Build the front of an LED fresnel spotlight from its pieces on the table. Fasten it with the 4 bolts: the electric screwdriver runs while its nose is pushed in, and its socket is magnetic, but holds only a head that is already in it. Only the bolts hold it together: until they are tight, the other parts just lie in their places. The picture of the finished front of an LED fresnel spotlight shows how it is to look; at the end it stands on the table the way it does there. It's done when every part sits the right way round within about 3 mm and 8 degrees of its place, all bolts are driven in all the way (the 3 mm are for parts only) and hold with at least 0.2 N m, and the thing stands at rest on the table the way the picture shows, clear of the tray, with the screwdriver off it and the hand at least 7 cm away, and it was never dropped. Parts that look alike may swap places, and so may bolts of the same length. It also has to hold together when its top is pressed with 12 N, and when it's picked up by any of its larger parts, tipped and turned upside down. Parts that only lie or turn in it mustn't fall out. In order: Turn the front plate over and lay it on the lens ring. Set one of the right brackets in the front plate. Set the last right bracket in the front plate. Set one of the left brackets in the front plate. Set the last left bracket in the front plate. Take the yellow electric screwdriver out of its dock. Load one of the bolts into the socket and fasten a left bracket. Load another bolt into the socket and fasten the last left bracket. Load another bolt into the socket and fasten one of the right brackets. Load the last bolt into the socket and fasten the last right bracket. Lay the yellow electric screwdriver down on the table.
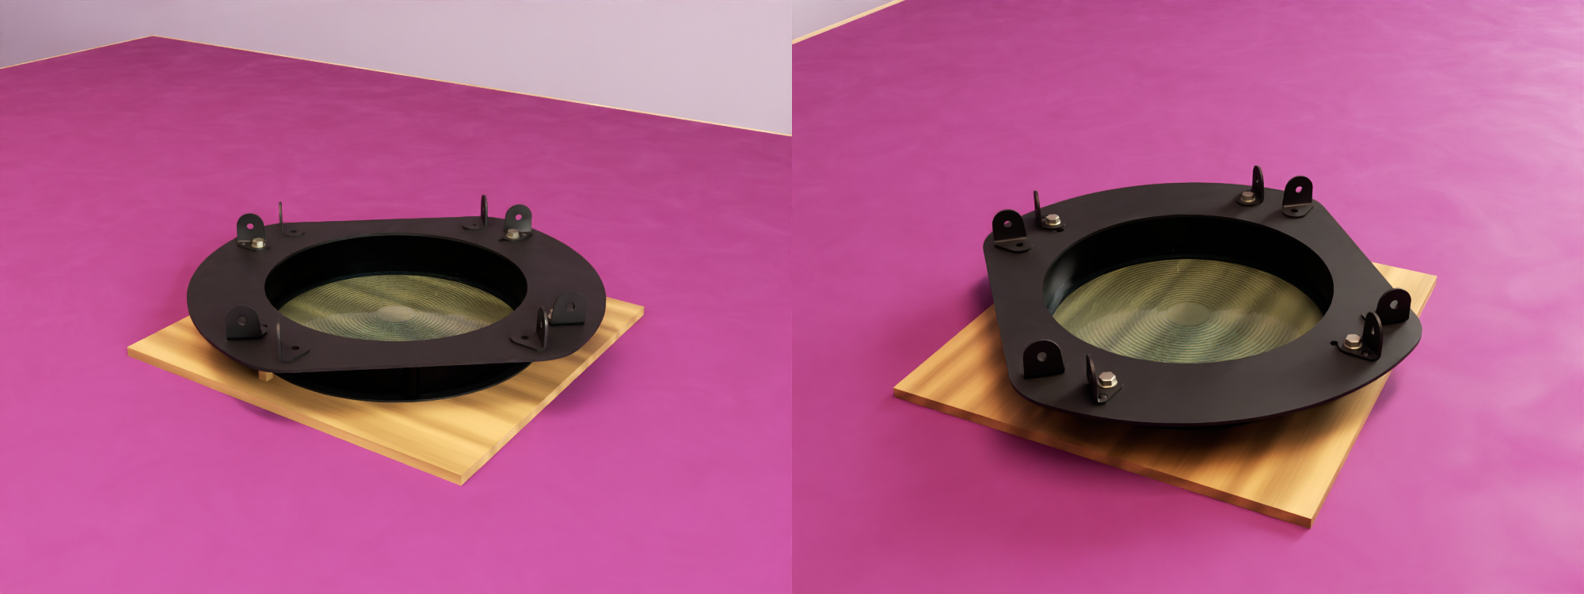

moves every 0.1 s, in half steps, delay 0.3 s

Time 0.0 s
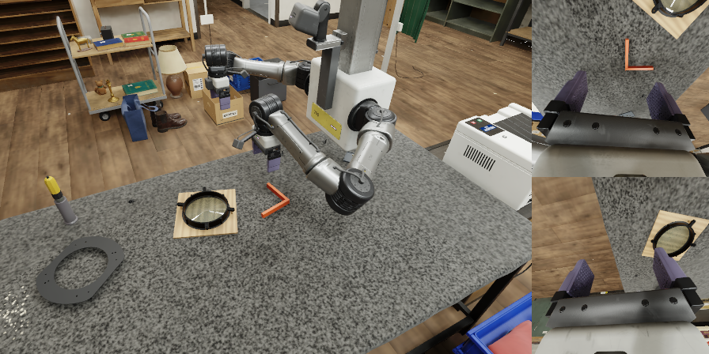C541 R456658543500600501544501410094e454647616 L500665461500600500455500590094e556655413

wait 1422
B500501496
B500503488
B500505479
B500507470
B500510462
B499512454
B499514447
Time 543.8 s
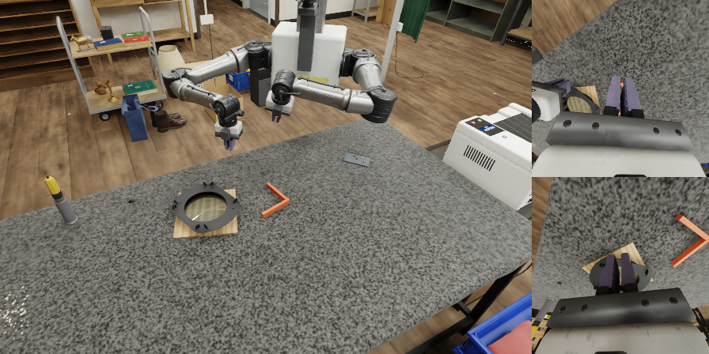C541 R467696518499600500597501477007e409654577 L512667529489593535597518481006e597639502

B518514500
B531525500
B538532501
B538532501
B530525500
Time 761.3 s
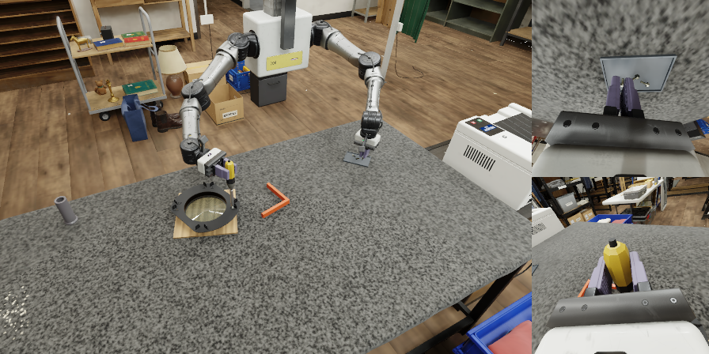C541 R472682466583507445445500416029e427666573 L611727552503600503418501558006e622655628

hold
hold
hold
hold
hold
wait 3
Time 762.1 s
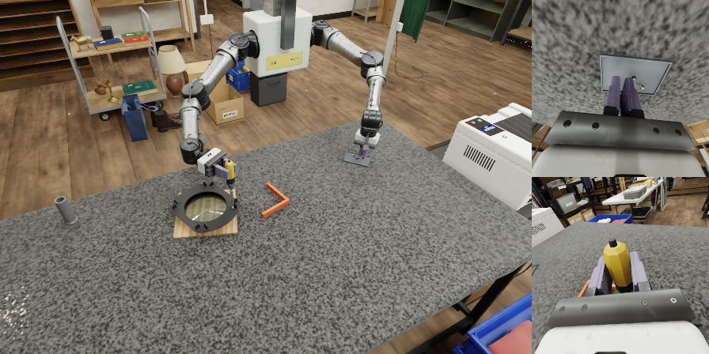C541 R472682466583507445445500416029e427666573 L611727553500600500412500547006e624655629

hold
hold
hold
hold
hold
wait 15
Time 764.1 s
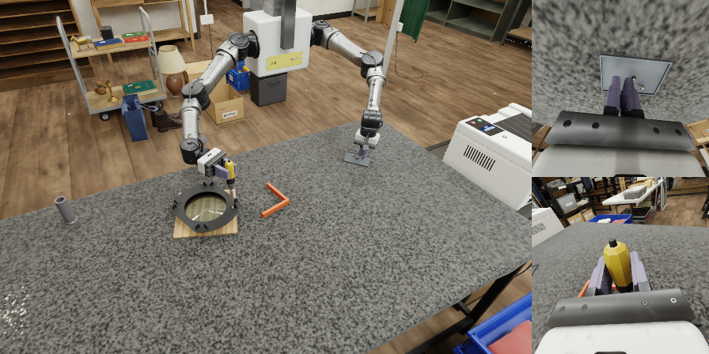C541 R472682466583507445445500416029e427666573 L611727553500600500412500547006e624655629

hold
hold
hold
hold
hold
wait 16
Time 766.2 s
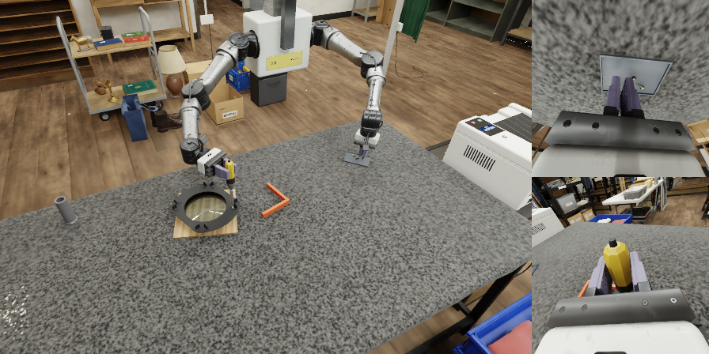C541 R472682466583507445445500416029e427666573 L611727553500600500412500547006e624655629

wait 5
R500500500
R500502503
R498502504
R498504504
R498502504
hold
hold
hold
hold
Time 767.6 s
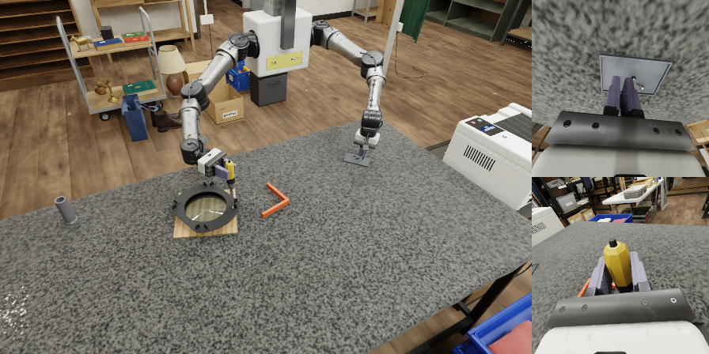C541 R472683467583507445445500416029e426667574 L611727553500600500412500547006e624655629

hold
hold
hold
hold
hold
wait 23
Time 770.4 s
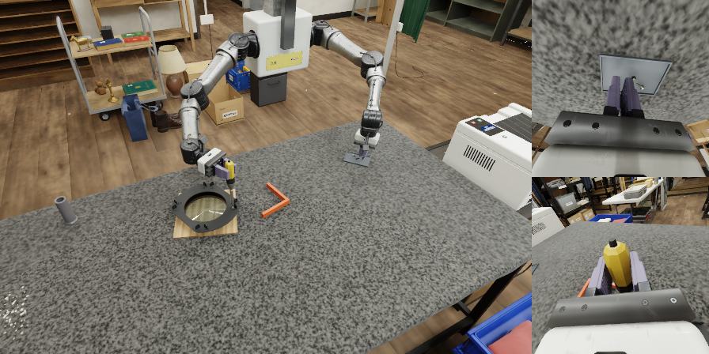C541 R472683467583507445445500416029e426667574 L611727553500600500412500547006e624655629

hold
hold
hold
hold
hold
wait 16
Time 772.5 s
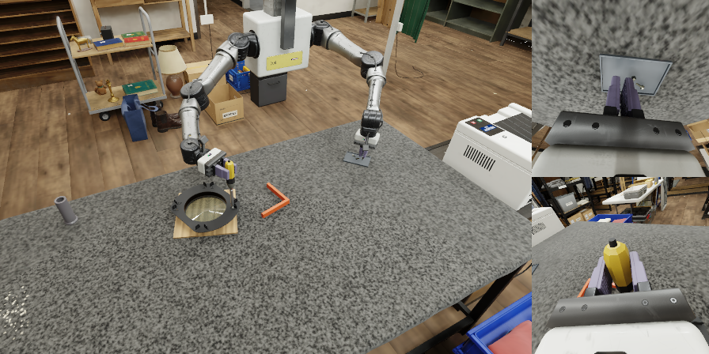C541 R472683467583507445445500416029e426667574 L611727553500600500412500547006e624655629

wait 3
R499500499
R499502499
R499504499
R500504500
R500504500
hold
R500506500
L501500501
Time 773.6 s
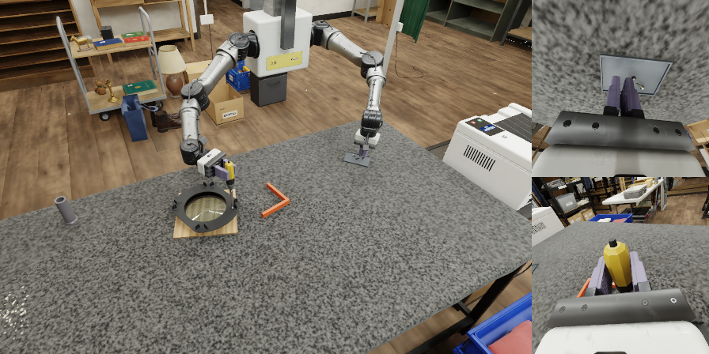C541 R472684467583507445445500416029e426667574 L611727553500600500412500547006e624655629

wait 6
R501502501
R501496501
R500496500
R500496500
hold
hold
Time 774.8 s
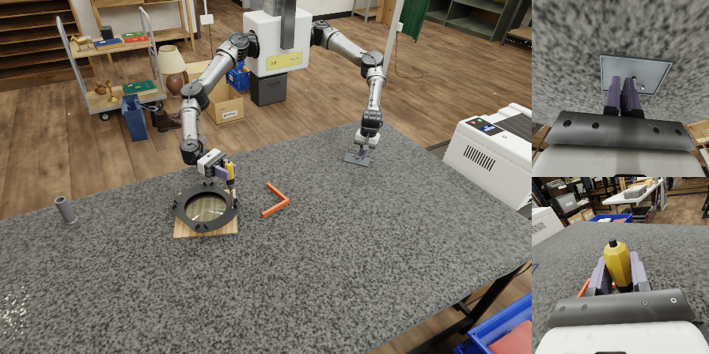C541 R472684467583507445445500416029e426667574 L611727553500600500412500547006e624655629

hold
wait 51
R500498497
hold
R499496499
hold
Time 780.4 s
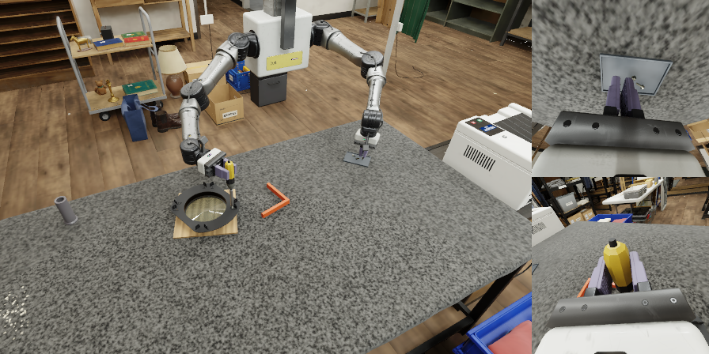C541 R472683467583507445445500416029e426667574 L611727553500600500412500547006e624655629

hold
hold
hold
hold
hold
hold
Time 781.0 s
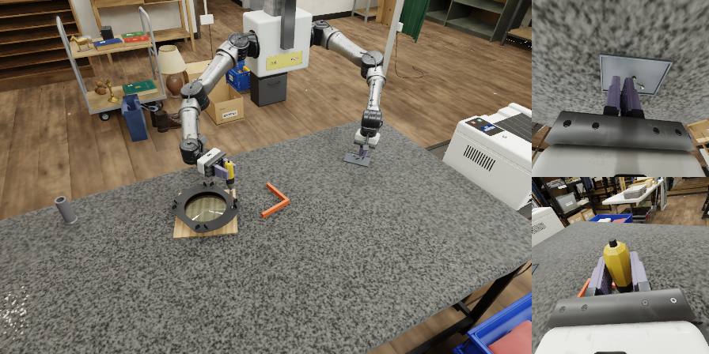C541 R472683467583507445445500416029e426667574 L611727553500600500412500547006e624655629

hold
hold
hold
R501498499
R503498500
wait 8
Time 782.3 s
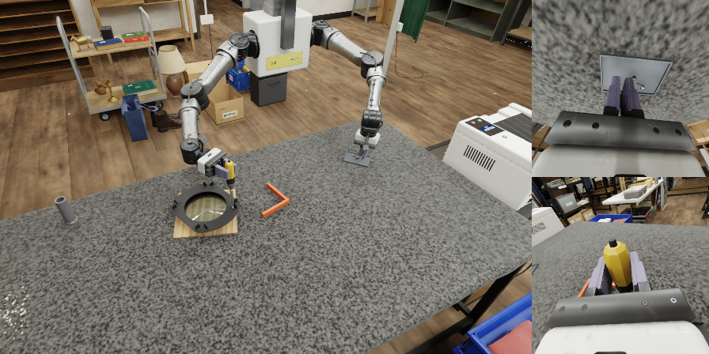C541 R472683467583507445445500416029e426667574 L611727553500600500412500547006e624655629

hold
R500502500
R500504500
R500504500
R501504499
R501504499
hold
R500500500
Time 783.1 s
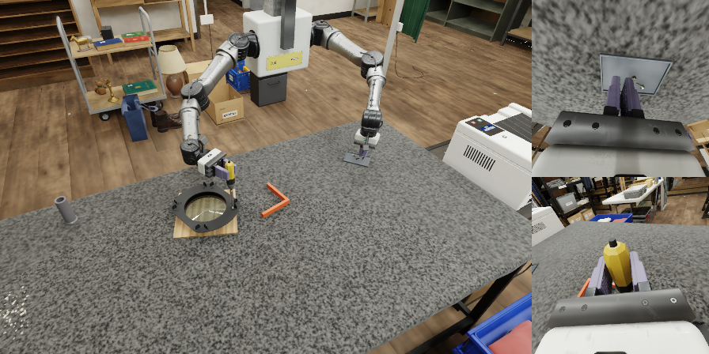C541 R472684468583507445445500416029e426667574 L611727553500600500412500547006e624655629

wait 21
L500502500
R499502499 L500518500
R499504499 L501532499501500501500
R500506500 L500536500
R500504500 L500528500
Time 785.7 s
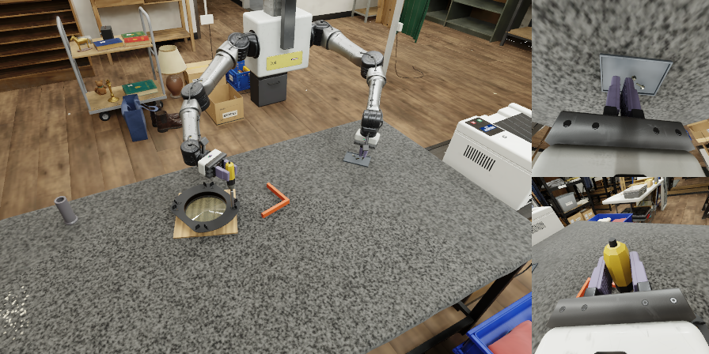C541 R472685467583507445445500416029e426668574 L611728553500600500412500547006e624655629

R500504500 L500522500
R501504499 L500518500
R500506500
R500508500 L500504500
hold
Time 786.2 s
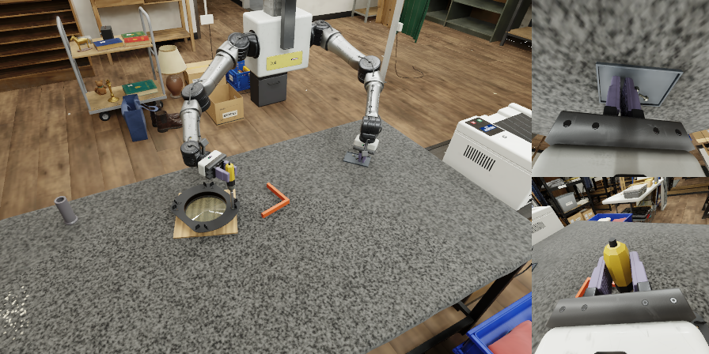C541 R472686467583507445445500416029e427668574 L611735553500600501412499547006e622660629

hold
R501506501
L500500500500500500494
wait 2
R501508501
hold
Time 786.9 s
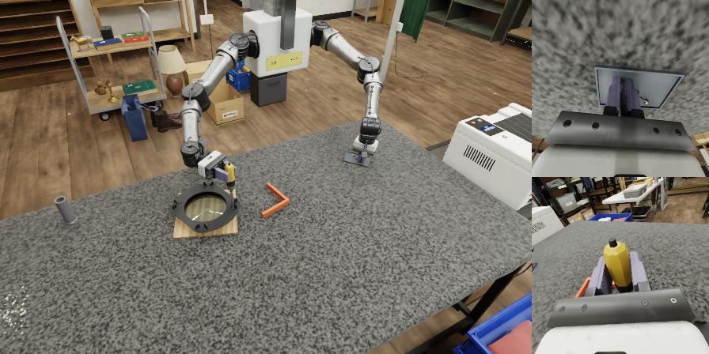C541 R472686467583507445445500416029e427669574 L611736553500600501412499547006e621661629

hold
R500508500
hold
R503508500
hold
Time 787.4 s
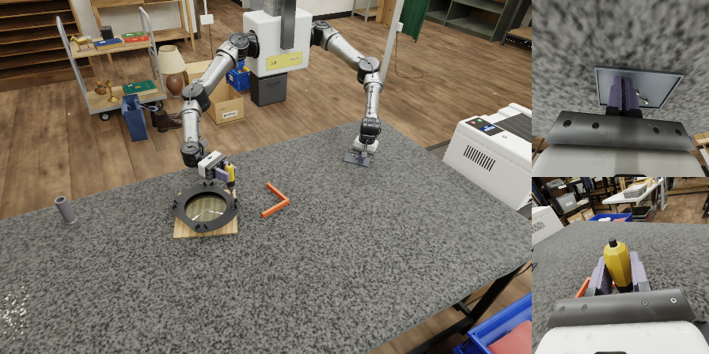C541 R472686467583507445445500416029e427669574 L611736553500600501412499547003e621661629

R501508501
L501494501
L501484501e501482499
R501508501 L501468501
L500456500
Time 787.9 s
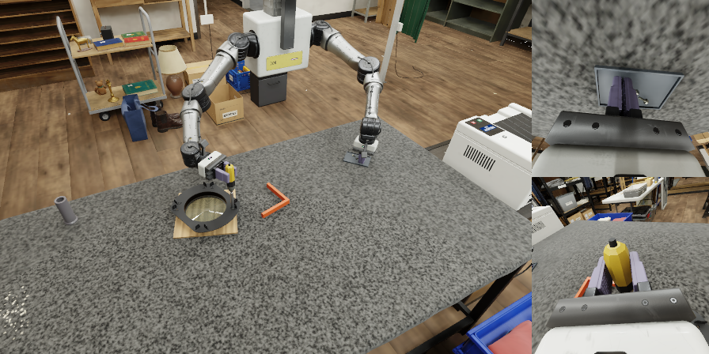C541 R472686467583507445445500416029e427669574 L611736553500600501412499547003e621661629

R500510500 L501450501
L501448504
R501510501 L501458501
L500472500
R500508500
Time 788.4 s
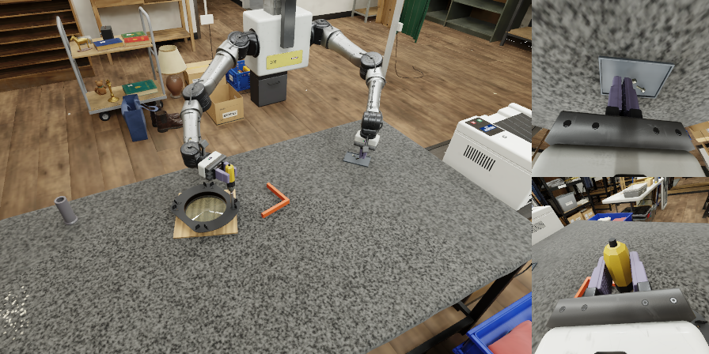C541 R472687467583507445445501416029e428668574 L611728553500600500412500547003e624655629

R500508500 L500496500
hold
R501508501
R501508501
hold
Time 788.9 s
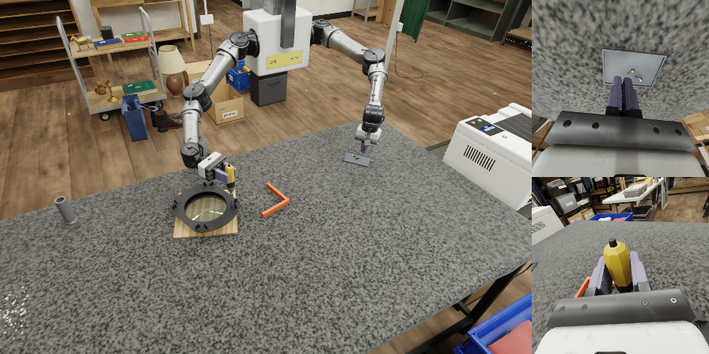C541 R472687467584507445445501416029e429668574 L611721553500600501412499547003e626651630

R501508501 L501500501
hold
R500508500
hold
hold
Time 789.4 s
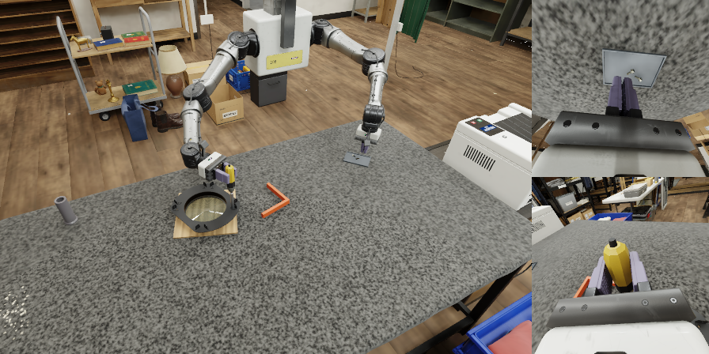C541 R472687467583507445445500416029e428668574 L611721553500600501412499547003e625651630

hold
hold
hold
hold
hold
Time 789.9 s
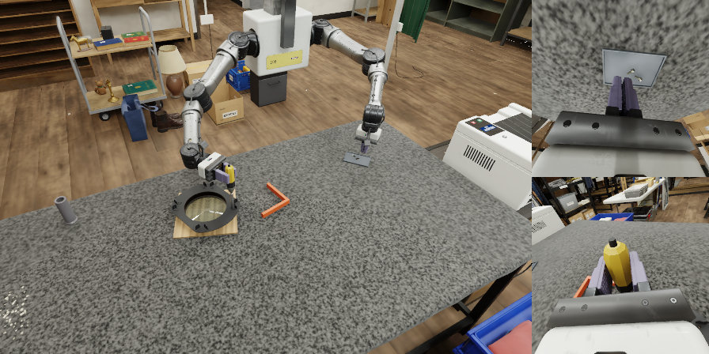C541 R472688467584507446446500416029e429669573 L611721553500600501412499547003e625651630

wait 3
R501504501
R501498501
R501492501
R501488501
R500478500
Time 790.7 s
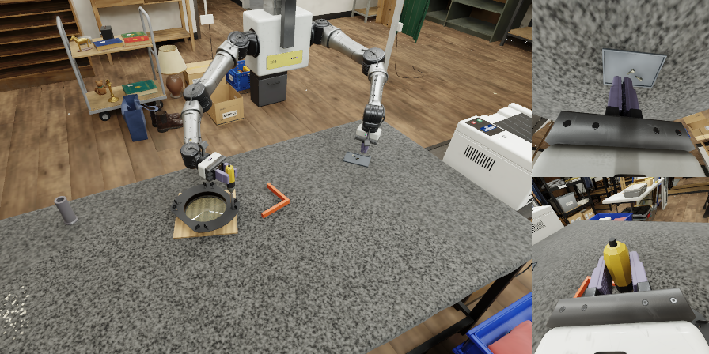C541 R472687467583507445445500416029e429668574 L611721553500600501412499547003e625651630

R497466497
R496460496
R497452497
R496448498
R496458498
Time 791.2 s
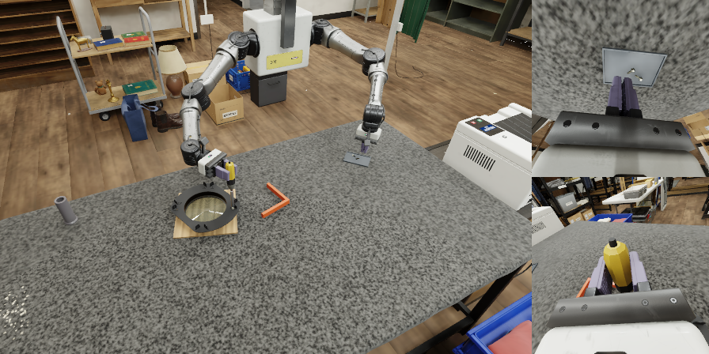C541 R472683467583507445445500416029e427667574 L611721553500600501412499547003e626651630

R497472497
hold
hold
hold
R500498500
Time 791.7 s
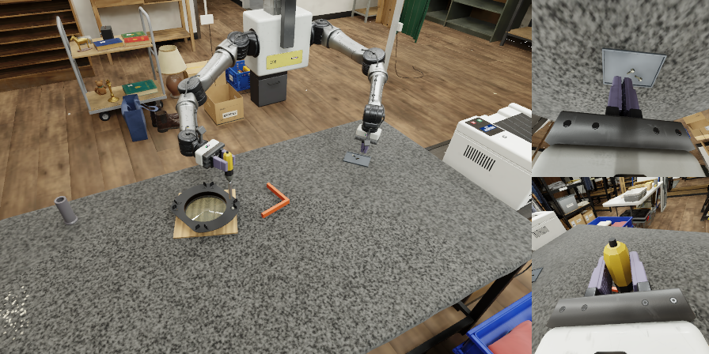C541 R471673467583507445445500416029e424662574 L611721553500600501412499547003e625651630

hold
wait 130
R503500506499498499500
R507500516496494498500
R513502534490488498500
R520502559485482495500
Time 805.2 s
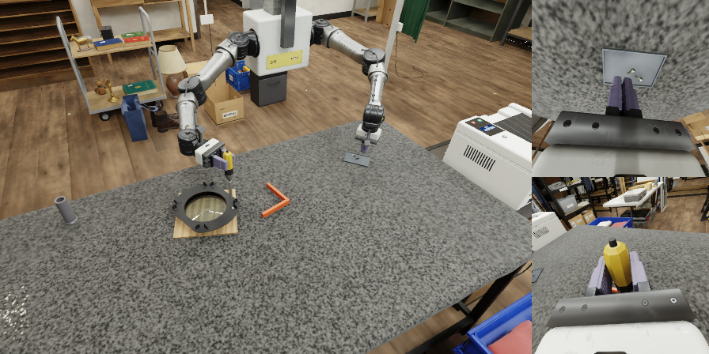C541 R472673467583507445445500416029e424662574 L611721553500600501412499547003e625651630

R526504577480478494500e452518534
R530504587478474494500
R533504590476472492500 L496500501501498499500
R533504590476472492500 L492498500501494499500
R532504591476472492500 L480496499503486500500
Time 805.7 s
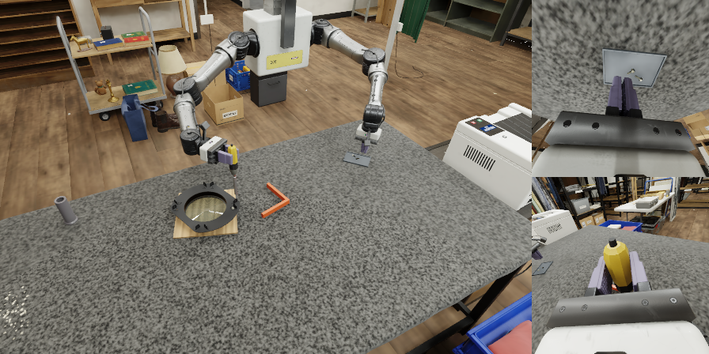C541 R476673478589500455455493411029e416665579 L611721553500600501412499547003e626652630

R529504591476472492500 L467494501506476500500
R530504590476472492500 L456492503508470500500e479488484
R535506589475472494500e484508515 L452492504508468500500
R537508589475472494500 L452490504508466500500
R534508591476472492500 L452490504510466499500
